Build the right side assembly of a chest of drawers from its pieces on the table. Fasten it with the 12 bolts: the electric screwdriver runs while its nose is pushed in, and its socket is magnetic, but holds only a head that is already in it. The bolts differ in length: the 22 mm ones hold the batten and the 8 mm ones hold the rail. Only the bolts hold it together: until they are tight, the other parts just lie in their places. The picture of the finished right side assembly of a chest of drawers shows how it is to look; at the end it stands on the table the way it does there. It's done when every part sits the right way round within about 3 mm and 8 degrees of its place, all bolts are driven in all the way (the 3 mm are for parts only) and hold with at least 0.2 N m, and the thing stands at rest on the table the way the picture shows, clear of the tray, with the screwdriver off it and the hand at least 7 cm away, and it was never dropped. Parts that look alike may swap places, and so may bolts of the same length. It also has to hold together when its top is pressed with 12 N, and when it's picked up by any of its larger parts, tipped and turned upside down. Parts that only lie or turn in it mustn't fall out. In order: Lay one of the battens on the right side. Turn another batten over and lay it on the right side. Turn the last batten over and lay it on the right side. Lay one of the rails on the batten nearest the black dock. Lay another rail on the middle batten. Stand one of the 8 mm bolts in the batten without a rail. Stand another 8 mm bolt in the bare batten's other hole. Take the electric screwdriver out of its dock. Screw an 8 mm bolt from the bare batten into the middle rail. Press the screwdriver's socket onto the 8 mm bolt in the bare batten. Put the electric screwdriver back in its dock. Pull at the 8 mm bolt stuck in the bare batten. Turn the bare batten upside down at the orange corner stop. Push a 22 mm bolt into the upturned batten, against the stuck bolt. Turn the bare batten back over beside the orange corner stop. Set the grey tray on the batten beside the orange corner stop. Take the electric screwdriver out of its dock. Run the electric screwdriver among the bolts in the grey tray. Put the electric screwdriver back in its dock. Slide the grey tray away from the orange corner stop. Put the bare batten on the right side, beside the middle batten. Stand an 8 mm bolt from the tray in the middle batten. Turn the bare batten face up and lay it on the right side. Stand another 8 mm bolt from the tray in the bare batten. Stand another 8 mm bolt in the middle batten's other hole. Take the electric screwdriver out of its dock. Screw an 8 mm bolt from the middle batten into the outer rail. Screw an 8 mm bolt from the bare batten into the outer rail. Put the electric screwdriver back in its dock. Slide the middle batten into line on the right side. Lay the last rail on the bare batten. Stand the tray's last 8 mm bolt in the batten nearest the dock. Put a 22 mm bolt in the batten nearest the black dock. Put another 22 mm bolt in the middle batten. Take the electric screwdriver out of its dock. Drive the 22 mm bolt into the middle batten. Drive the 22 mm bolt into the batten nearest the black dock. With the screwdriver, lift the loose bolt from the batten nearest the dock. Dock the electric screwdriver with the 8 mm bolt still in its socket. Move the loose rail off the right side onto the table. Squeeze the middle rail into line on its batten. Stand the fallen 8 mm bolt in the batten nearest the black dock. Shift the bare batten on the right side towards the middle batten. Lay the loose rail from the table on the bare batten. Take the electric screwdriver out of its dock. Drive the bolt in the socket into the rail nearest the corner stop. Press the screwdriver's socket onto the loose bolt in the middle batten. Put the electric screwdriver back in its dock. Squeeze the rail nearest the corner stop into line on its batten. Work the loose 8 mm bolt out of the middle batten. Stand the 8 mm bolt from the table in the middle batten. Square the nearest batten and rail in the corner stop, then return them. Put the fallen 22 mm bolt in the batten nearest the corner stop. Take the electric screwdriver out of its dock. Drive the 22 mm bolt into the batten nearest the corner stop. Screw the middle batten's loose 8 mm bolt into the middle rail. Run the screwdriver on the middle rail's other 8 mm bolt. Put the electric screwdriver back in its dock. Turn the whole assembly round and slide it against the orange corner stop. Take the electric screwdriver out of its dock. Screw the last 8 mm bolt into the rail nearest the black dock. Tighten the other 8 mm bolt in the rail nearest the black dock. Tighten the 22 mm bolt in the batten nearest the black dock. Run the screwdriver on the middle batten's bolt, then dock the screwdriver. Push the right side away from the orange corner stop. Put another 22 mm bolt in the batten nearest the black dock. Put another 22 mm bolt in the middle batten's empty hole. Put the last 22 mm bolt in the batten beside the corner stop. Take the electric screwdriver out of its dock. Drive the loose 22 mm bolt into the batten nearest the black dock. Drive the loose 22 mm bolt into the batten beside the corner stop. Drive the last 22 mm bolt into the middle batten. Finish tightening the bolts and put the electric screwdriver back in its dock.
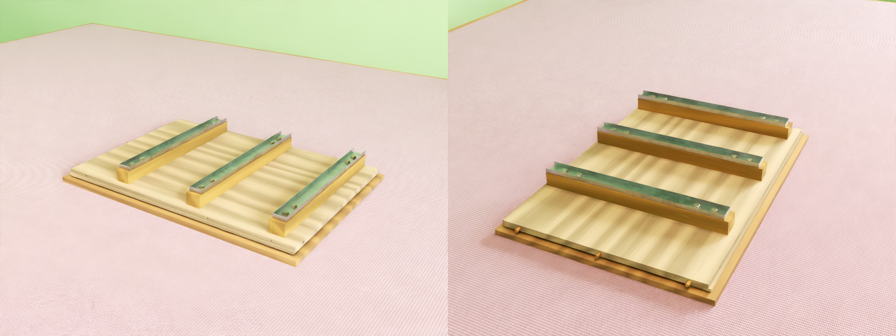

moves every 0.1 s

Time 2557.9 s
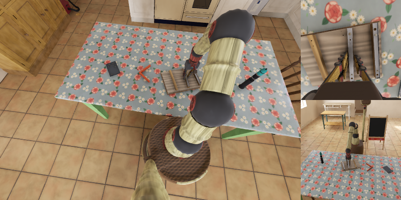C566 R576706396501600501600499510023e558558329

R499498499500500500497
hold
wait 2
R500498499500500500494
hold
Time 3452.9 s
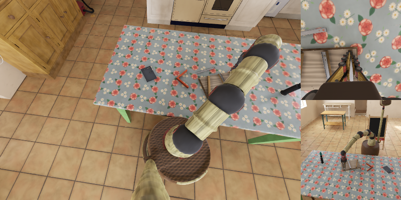C566 R675700406501600500598499522005e608589335

hold
hold
hold
hold
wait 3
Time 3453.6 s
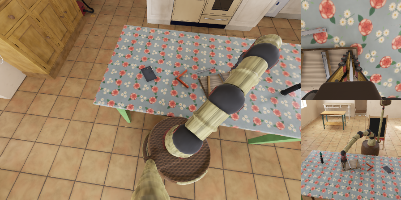C566 R675700406501600500598499522005e608589335

hold
hold
hold
hold
hold
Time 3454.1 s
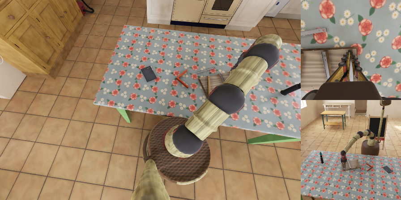C566 R675700406501600500598499522005e608589335

hold
hold
hold
hold
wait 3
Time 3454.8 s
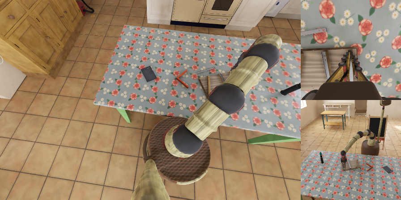C566 R675700406501600500598499522005e608589335

hold
hold
hold
hold
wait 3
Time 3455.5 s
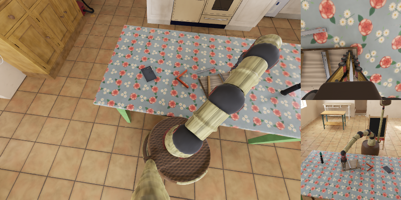C566 R675700406501600500598499522005e608589335

hold
hold
hold
hold
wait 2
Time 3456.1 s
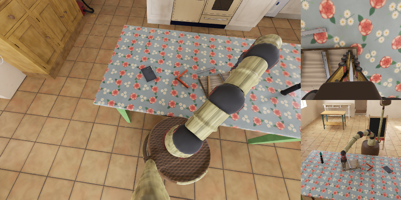C566 R675700406501600500598499522005e608589335

hold
hold
hold
hold
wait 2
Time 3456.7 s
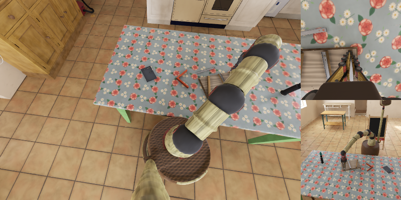C566 R675700406501600500598499522005e608589335

hold
hold
R499498498
R499499498
R499501498
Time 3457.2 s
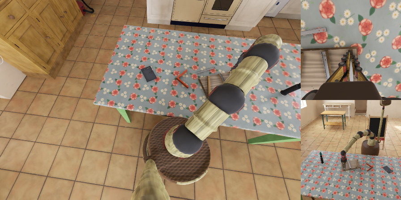C566 R675700406501600500598499522005e608589335

R498502499
R498502499
R499500499
R499500499
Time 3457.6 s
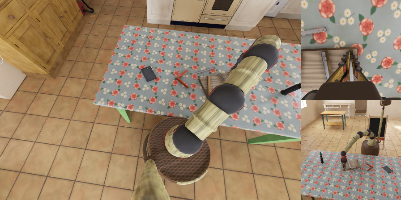C566 R674702406501600500598499522005e608590335

R500500499
hold
R500499498
hold
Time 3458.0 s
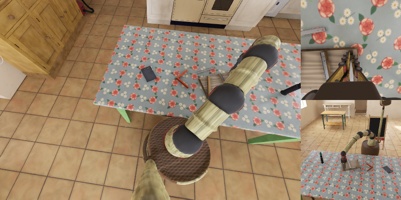C566 R675703406501600500598499522005e608591335

hold
hold
hold
hold
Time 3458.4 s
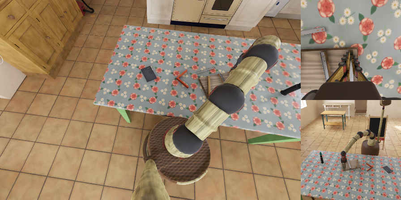C566 R675703406501600500598499522005e608590335

hold
hold
hold
hold
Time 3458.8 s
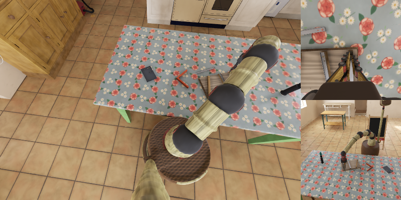C566 R675703406501600500598499522005e608590335

hold
hold
hold
hold
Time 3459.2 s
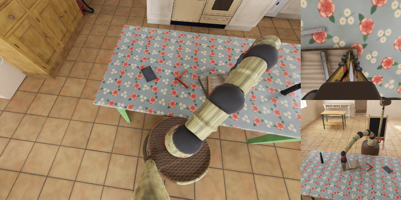C566 R675703406501600500598499522005e608590335

hold
hold
hold
hold
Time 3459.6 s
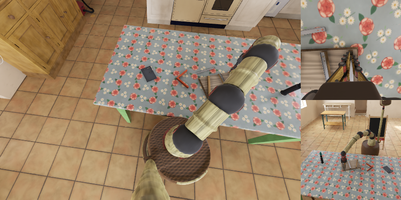C566 R675703406501600500598499522005e608590335

hold
hold
hold
hold
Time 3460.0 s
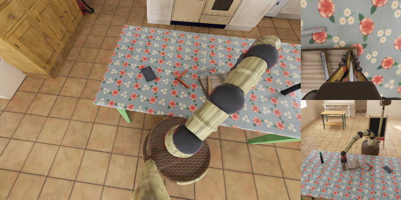C566 R675703406501600500598499522005e608590335

hold
hold
hold
hold
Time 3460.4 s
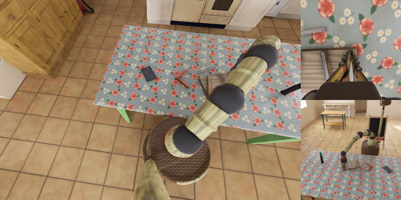C566 R675703406501600500598499522005e608590335

hold
hold
hold
hold
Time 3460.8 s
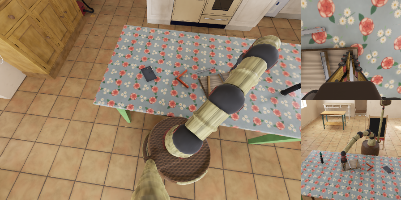C566 R675703406501600500598499522005e608590335

R499498499500500500503
hold
R499497499
R500495498
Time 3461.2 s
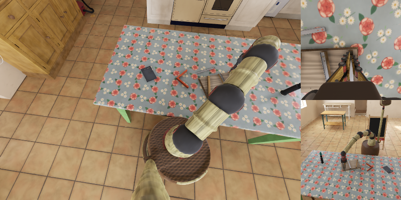C566 R675703406501600500598499522005e608591335

R500494498
R499493499
R499493499
R499494499
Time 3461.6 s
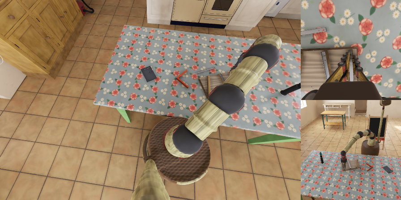C566 R675701406501600500598499522008e608590335

hold
R499497499
hold
hold
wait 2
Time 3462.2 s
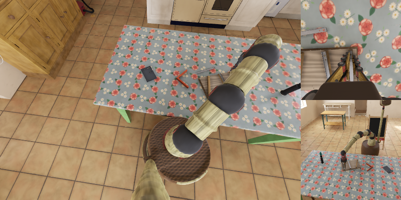C566 R675700406501600500598499522008e608589335

hold
hold
hold
hold
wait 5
